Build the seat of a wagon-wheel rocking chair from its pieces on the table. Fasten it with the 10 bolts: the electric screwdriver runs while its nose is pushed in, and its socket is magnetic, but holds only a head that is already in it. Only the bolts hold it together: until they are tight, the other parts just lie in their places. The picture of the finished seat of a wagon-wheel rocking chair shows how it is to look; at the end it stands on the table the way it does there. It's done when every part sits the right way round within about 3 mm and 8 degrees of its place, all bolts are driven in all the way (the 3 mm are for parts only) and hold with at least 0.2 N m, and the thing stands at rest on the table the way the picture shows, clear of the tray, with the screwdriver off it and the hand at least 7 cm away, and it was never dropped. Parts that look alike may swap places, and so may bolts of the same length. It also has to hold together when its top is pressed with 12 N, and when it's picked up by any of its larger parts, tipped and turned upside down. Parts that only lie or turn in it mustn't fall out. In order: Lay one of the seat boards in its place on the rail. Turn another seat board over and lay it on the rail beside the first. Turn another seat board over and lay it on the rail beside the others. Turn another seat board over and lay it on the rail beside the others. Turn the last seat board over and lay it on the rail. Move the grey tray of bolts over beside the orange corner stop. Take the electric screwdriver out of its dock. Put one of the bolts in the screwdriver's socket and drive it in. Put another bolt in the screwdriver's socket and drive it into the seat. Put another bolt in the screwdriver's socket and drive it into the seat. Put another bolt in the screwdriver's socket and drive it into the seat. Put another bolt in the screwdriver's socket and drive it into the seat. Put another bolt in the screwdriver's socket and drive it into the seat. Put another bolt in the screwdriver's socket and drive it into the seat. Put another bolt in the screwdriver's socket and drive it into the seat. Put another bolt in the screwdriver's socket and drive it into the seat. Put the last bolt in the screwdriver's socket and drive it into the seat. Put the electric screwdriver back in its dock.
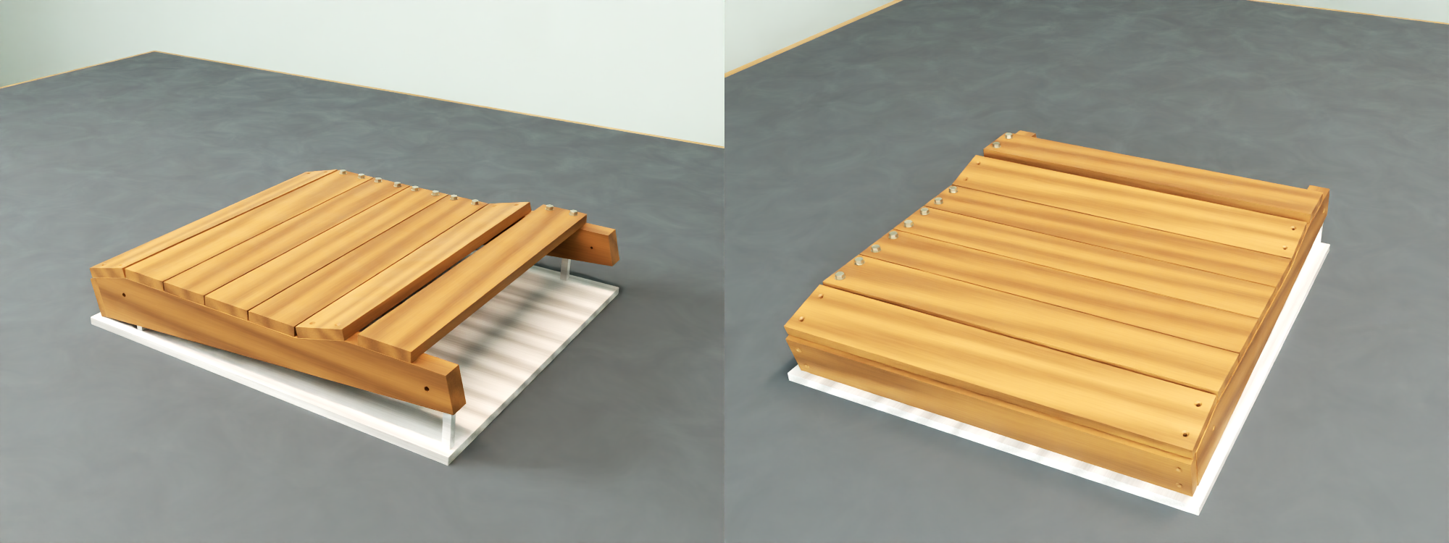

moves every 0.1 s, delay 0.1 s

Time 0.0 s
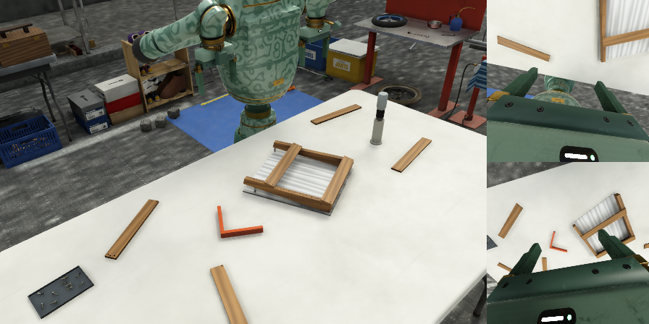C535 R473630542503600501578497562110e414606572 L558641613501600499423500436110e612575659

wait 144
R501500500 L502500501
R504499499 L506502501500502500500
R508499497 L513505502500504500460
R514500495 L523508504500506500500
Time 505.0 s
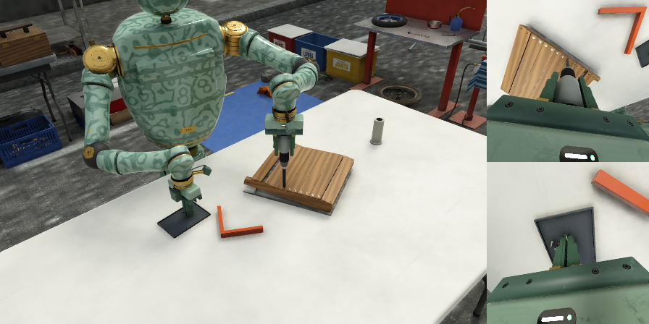C535 R443721498502600498570497428002e373672518 L522676511500600498400500509036e546636578

R510482501504503491500 L500504500
R516478502508504486500
R523476503511505481500 L500504501
R530477504513506477500e497509508
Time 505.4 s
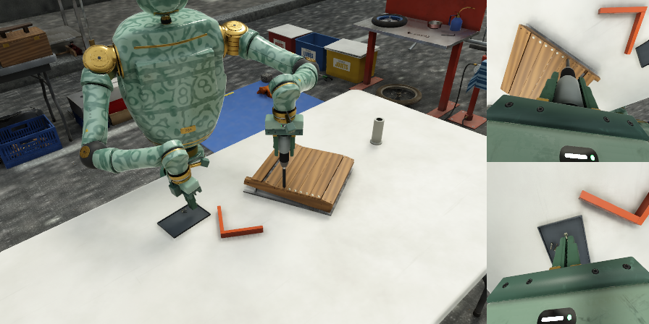C535 R448713498519598506565492425002e371671517 L522676511500600499400500509036e546636578

R534478505515507475500
R535478504516507474500 L500504500
R536477504516507474500
R535477504517506475500
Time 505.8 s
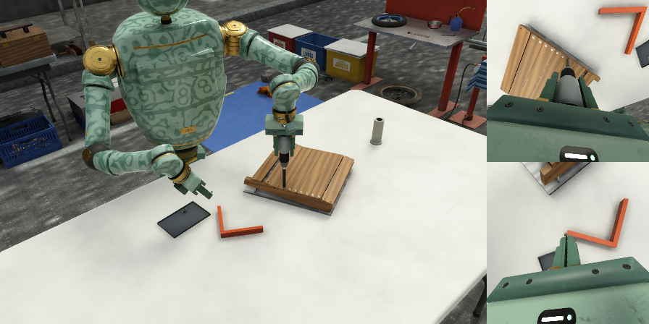C535 R463703500554581522553487416002e372675520 L522676511500600499400500509036e546636578

R535477504518505475500e517514518 L500504501
R535477504518505475500
R534478504518504476500
R533482506517503478500 L500504500
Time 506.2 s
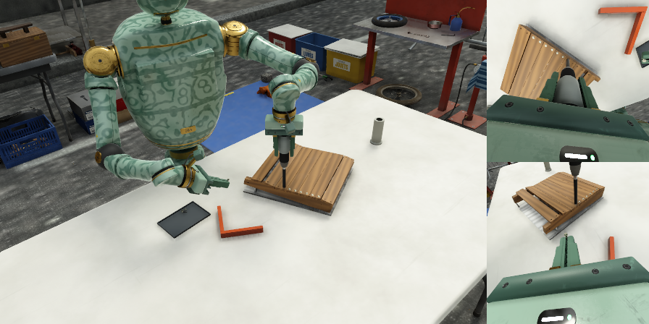C535 R478693501581547534542492410002e379680527 L522676511500600498400500509036e546636578

R532487508515503481500
R528493509512502485500
R522497510508501490500 L500504501
R515499508505501495500
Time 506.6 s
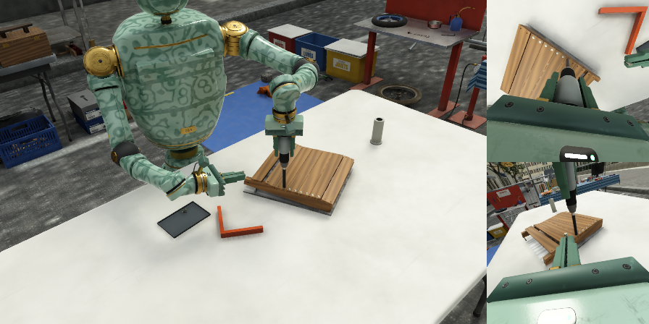C535 R491688504591516538539500408002e390682533 L522676511500600499400500509036e546636578

R510500505502500498500
R505501502 L500505500
hold
hold
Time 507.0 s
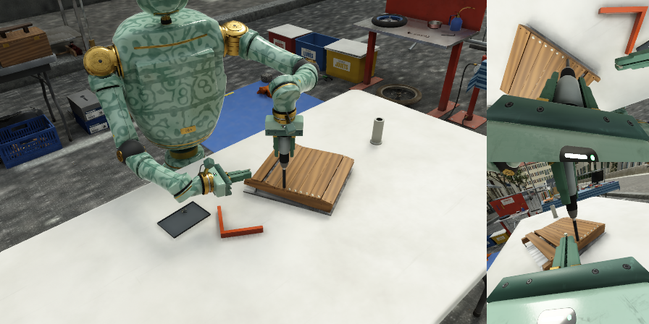C535 R495688505592512538538501408002e394682535 L522677511499600499400500509036e546636578

hold
hold
hold
hold
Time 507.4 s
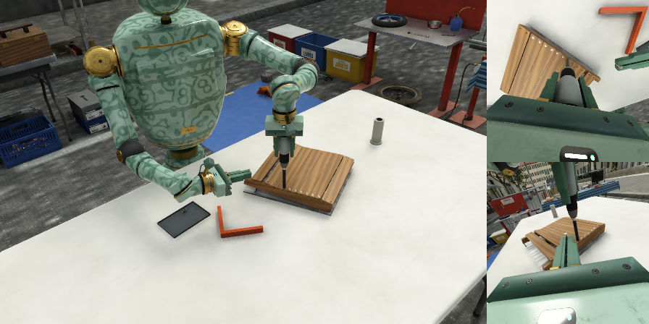C535 R495688505592512538538501408002e394682535 L522677511500600499400500509036e546636578

hold
hold
L500505501
hold
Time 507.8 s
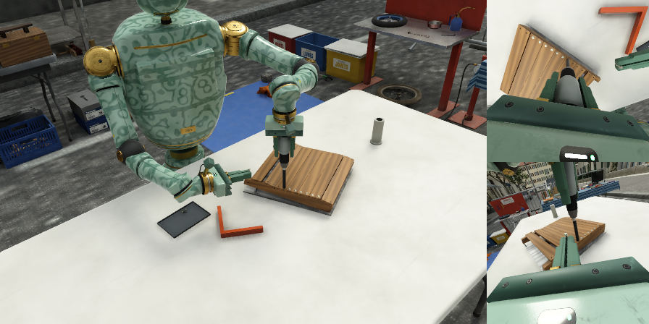C535 R495688505592512538538501408002e394682535 L522677511500600499400500509036e546636578

hold
L500504500
hold
hold
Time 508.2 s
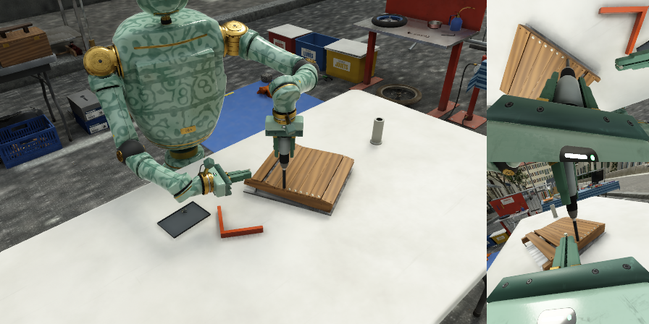C535 R495688505592512538538501408002e394682535 L522677511499600499400500509036e546637579

hold
hold
hold
hold
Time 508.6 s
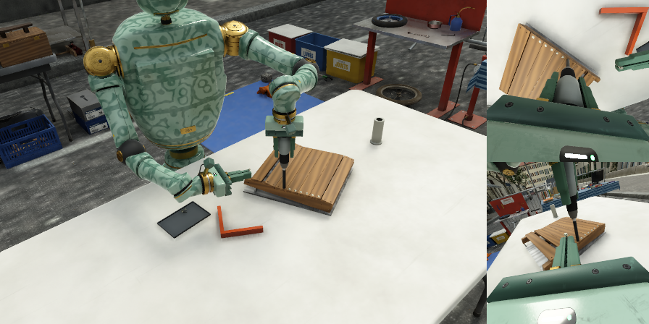C535 R495688505592512538538501408002e394682535 L522677511500600499400500508036e546637579

hold
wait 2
L500501500
L500499500
L500498500
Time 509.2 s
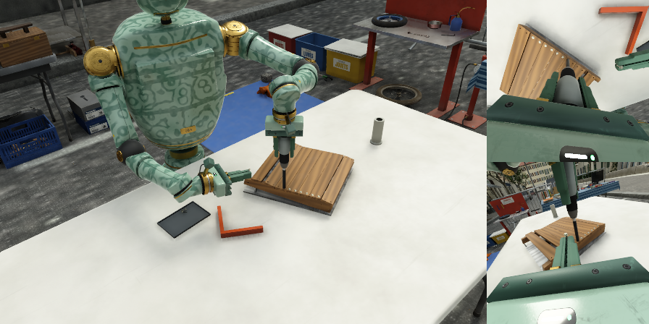C535 R495688505592512538538501408002e394682535 L522677511500600499400500509036e546636578

L500498500
L500498501
L500498502
L499497501
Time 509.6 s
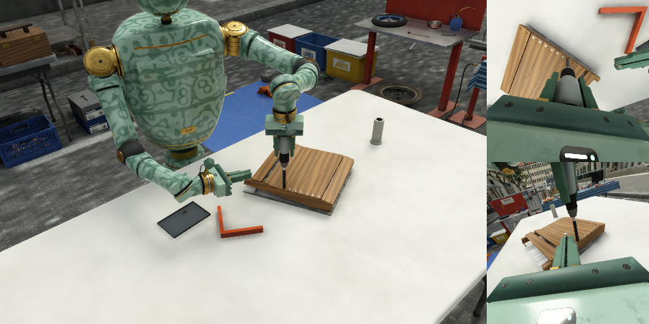C535 R495688505592512538538501408002e394682535 L522676511499600499400500509036e546636578

L499497500
L500497499
hold
L500496501
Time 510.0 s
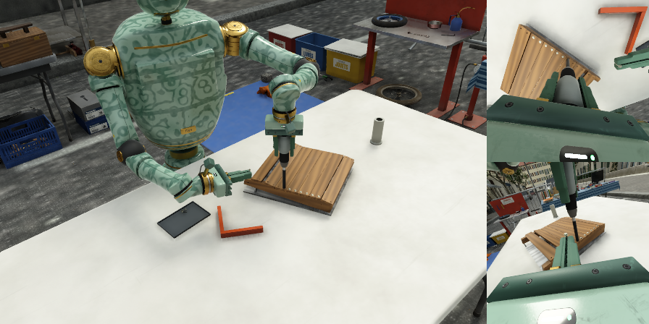C535 R495688505592512538538501408002e394682535 L522676511500600499400500509036e546636578

hold
L500496501
L500496500
hold
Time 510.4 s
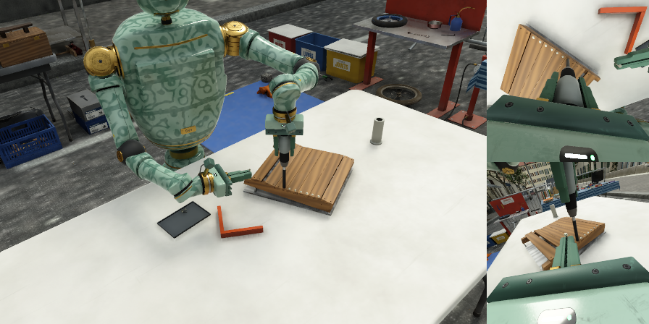C535 R495688505592513538538501408002e394682535 L522676511499600499400499509036e546636579

L499498501
hold
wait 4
L500498500
L500494500
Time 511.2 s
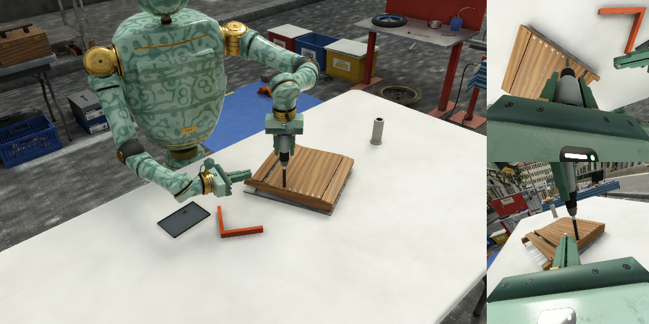C535 R495688505592512538538501408002e394682535 L522675511500600498400500509036e546635578

L499489500
L496483500
L491477499
L483472496
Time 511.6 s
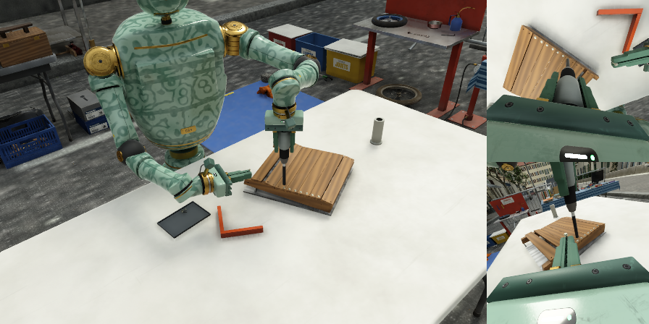C535 R495688505592512538538501408002e394682535 L522671511500600498400500509036e546632578

L476469494
L469467492
L464468490
L464471490e482480479
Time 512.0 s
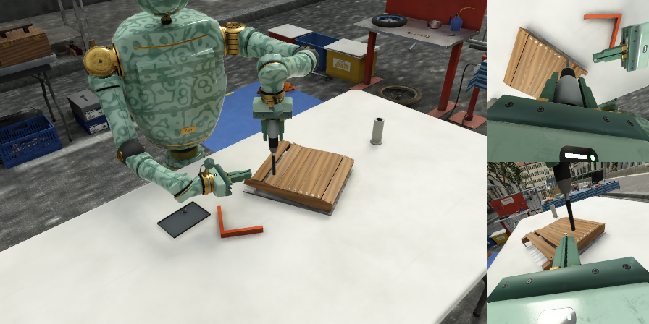C535 R495688505592512538538501408002e394682535 L512659509500600498400500509036e543622572

L467476491
L474483492
L481490494
L489497497
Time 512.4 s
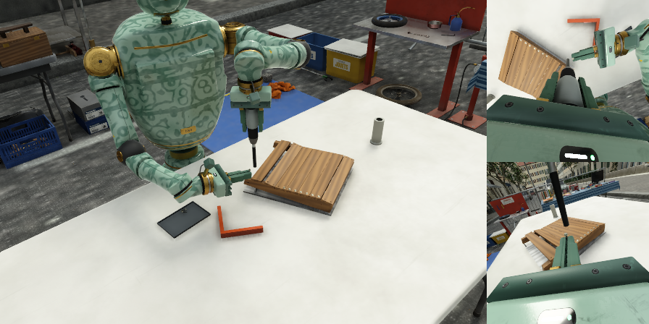C535 R495688505592512538538501408002e394682535 L498649505500600499400500509036e535614564

L495501499
L498503501
R500499501 L499503501
L500502501
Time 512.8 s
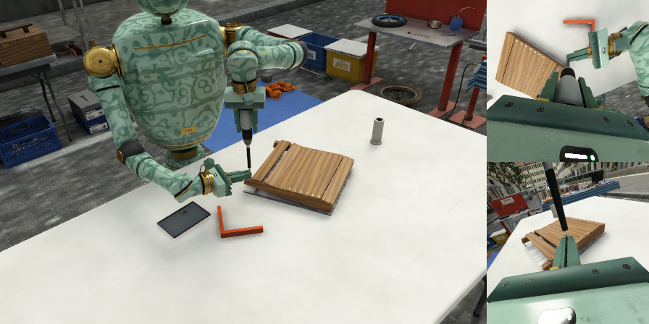C535 R495688505592513538538501408002e394682535 L494649504500600499400500509036e533614562

L500502501
L500502501
L500502501
L500502501
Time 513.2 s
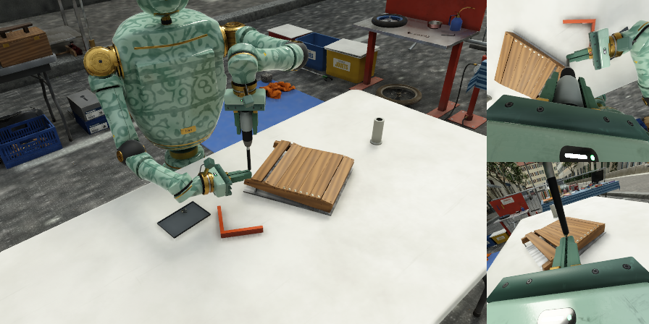C535 R495688505592513538538501408002e394682535 L495651504500600498400500509036e534615562

L500503501
L500504501
L499504501
L499503500
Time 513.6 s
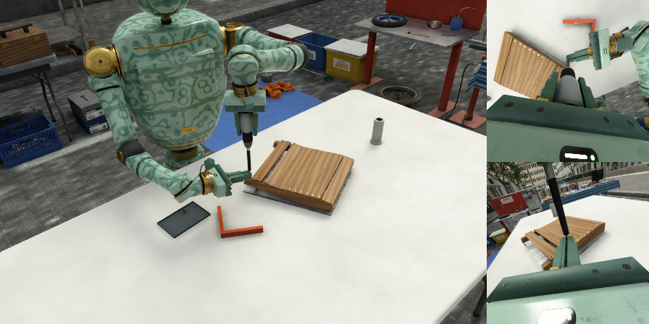C535 R495689505591513538538502408002e394682535 L495652504500600498400500509036e534616562

L499503499
L501502500
L502502501
L501502503
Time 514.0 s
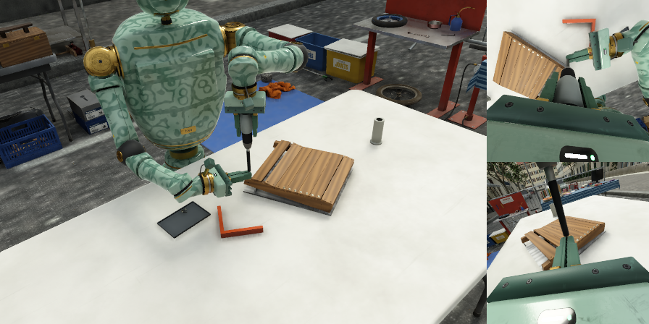C535 R495689505591513538538501408001e394682535 L494652504499600499400499509036e534616562

L499502503
L498502502
L498503501
L499504500
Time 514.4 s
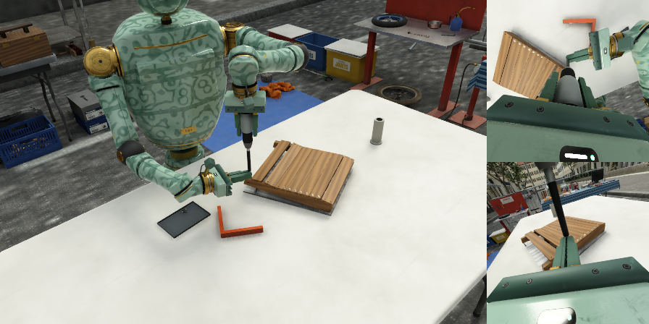C535 R495689505591513538538501408001e394682535 L494652504500600498400500509036e534616563

L499504500
L499504500
hold
hold
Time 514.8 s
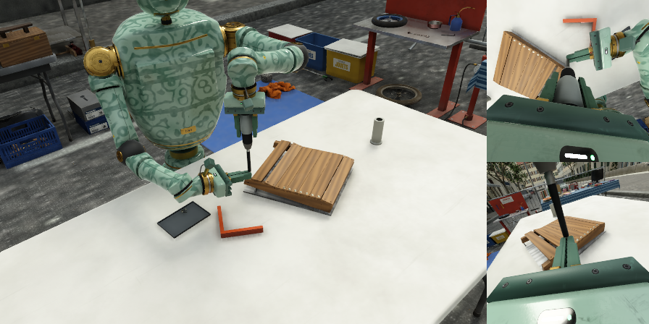C535 R495689505591513538538501408001e394682535 L494653504500600499400500509036e534616562

hold
L499498500
L500495500
L499496500
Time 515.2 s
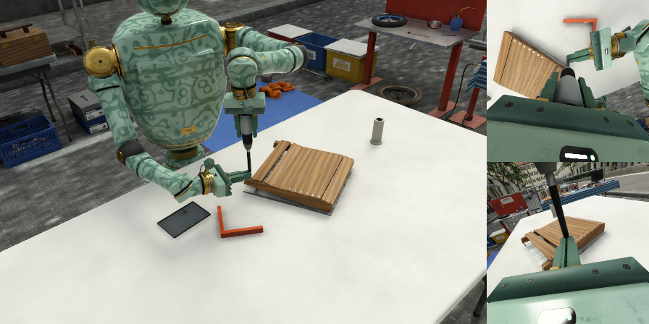C535 R495689505592513538538502408002e394682535 L494653504500600499400500509036e534616562

hold
hold
hold
hold
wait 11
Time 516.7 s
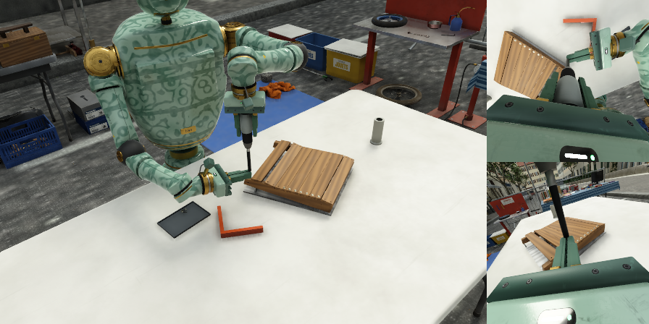C535 R495688505592512538538501408002e394682535 L494652504500600499400500509036e534615562

hold
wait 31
R500500501500500500514
R500500501500500500512
hold
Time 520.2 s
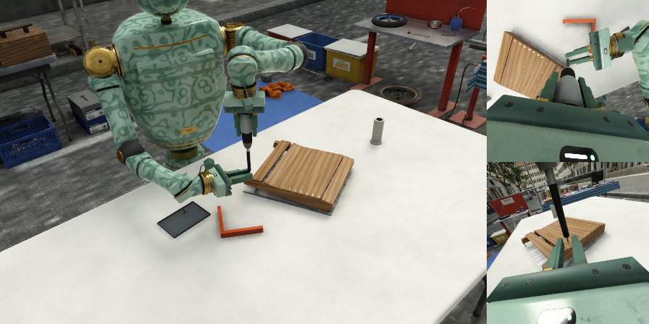C535 R495688505592512538538502408016e394682535 L494652504500600499400500509036e534615562

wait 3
L500498501
L500496501
R499499500 L500492501
R496499499499500500500 L502490502
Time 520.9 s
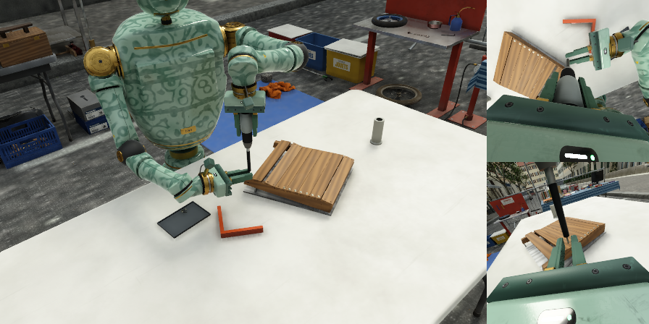C535 R495688505592512538538502408014e394682535 L494652504500600498400500509036e534615562

R493500498498500500500 L505490503
R488501496493499500500 L511495506
R484502494487498500496e490501498 L517502509e511507510
R480504494478496501500 L524512512
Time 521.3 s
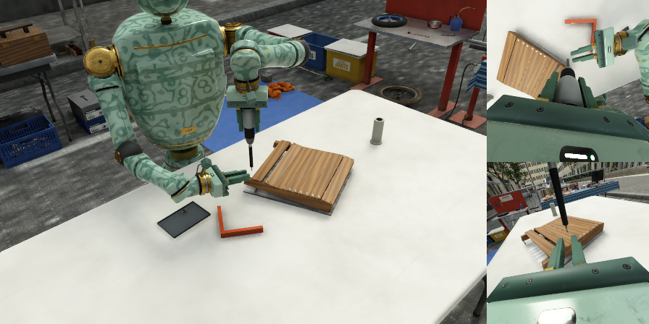C535 R492689504591515538539497408014e392683534 L497649505500600498400500509036e536613564

R479507495471494501500 L529521513
R479510497465490501500 L529525514
R479512499461487502500 L527524514
R479513500461484502500e488499495 L523521511
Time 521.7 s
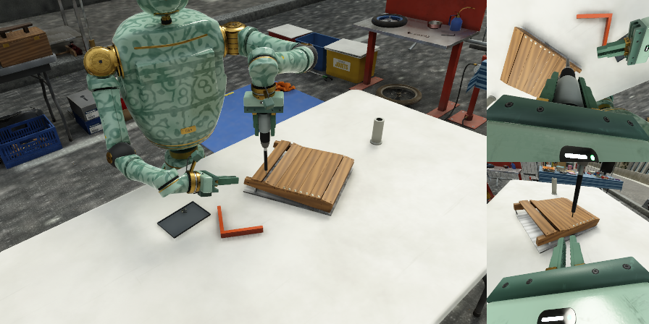C535 R483692502587532536547461421009e385683532 L509657510500600498400500509036e543621572

R479512500462482503500 L517517508
R479512500463479504500 L510513505
R478512500465477504500 L504507502
R478512500467475504500 L501502501
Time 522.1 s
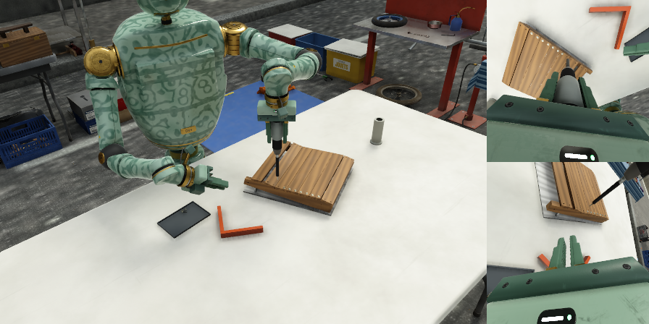C535 R474697502575558531566431470009e379682530 L517666513500600498400500509036e547628578

R478512500468473506500e493495493
R477512500470471507500
R478511500472470508500
R478510500474468509500
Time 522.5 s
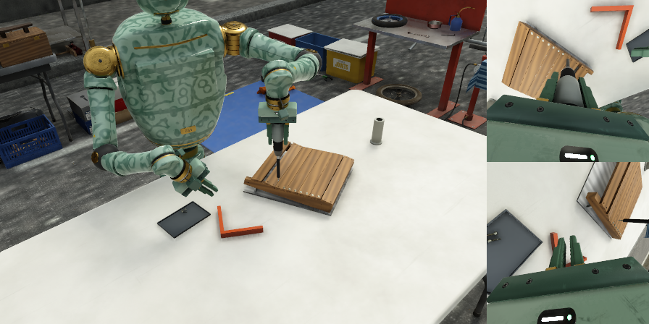C535 R464703502557578525570438534009e375680526 L518667514500600498400500509036e547628578

R477510500476466510500e497493491
R477510499479465511500
R477510500481465512500
R478510499484465512500
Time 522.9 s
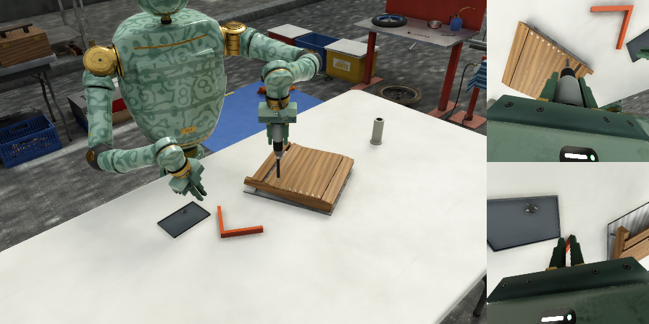C535 R454708502533593516547469583009e373677522 L517667514500600498400500509036e547628578

R480510499486465513500e502495494
R483509499490470512500
R487508500493477510500
R492507499495485507500
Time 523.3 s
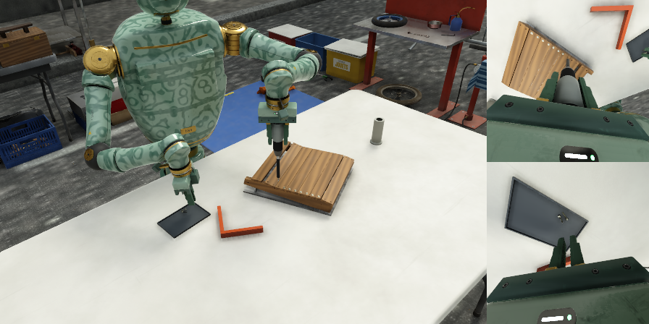C535 R445712502509599507502493600009e373674519 L517667513500600498400500509036e547628578

R496505500498492504500
R499502501500496502500
R500500501500499501500
hold
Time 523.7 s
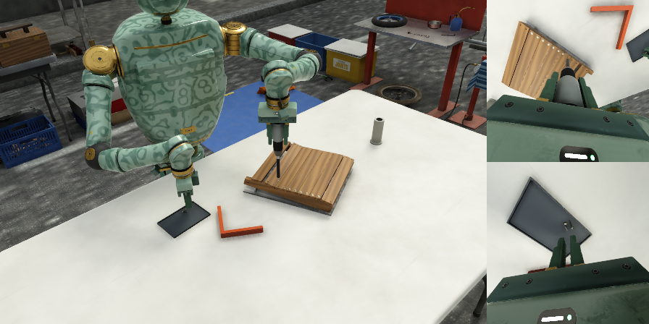C535 R443715502501600503486497599009e374674519 L517667513500600498400500509036e547628578

hold
hold
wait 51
R500501500500500500505 L499500501
R501505501500501500500 L499502501
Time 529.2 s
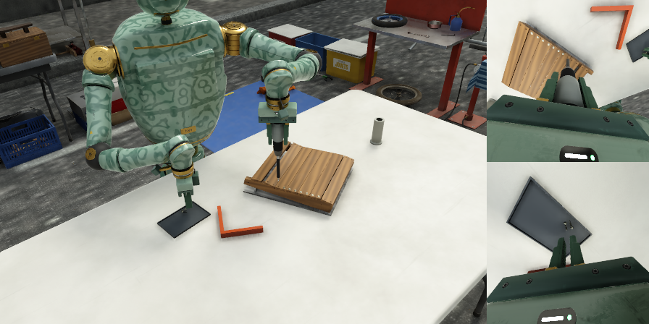C535 R443715502501600503486497599009e374673519 L517667513500600498400500509036e547628578

R503509501 L500505501
R504511502499501500497 L500509500e498511501
R503510501 L500509500
R501507501 L500507501
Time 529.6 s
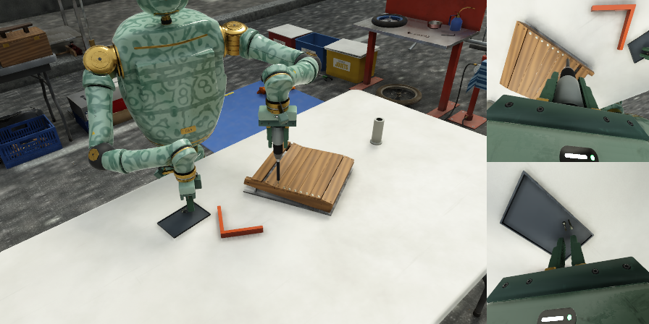C535 R445719502500600503488497599011e376675521 L517670513500600499400500509036e547631578

R500504501 L500504501
R499504501 L502504500
R498503500 L501502501
R495501499 L498500503
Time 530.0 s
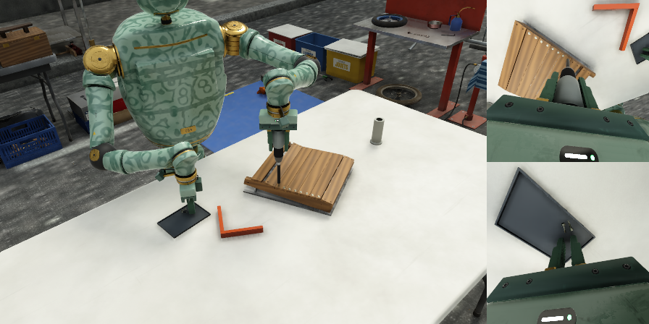C535 R445722502501600503488497599011e376676522 L518673513499600498400500509036e547633578

R493500499 L496500502
R493500499e494503503 L497500498
R493500499 L500500497
R493499499 L503500500
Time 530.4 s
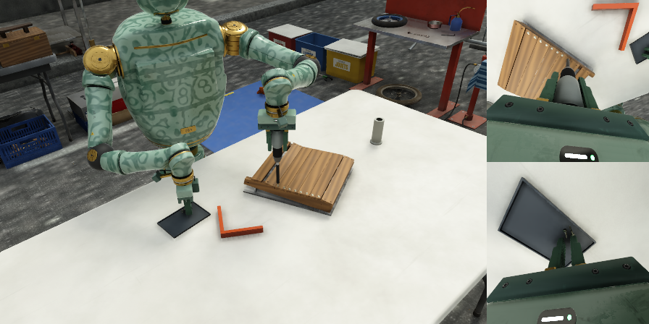C535 R442722502501600503488498599011e374677522 L517673513500600499400500509036e546633578

R495500500 L502501502
R497501500 L498501503
R499502500 L497501501
L500500498
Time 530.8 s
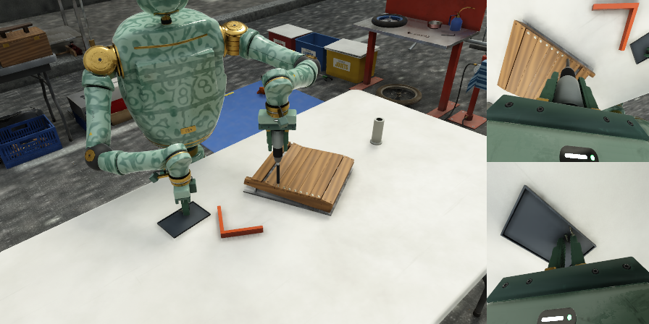C535 R440722502501600503488497599012e372677523 L517673514500600498400500509036e547633579

hold
L501498502
L500499503
L500500501
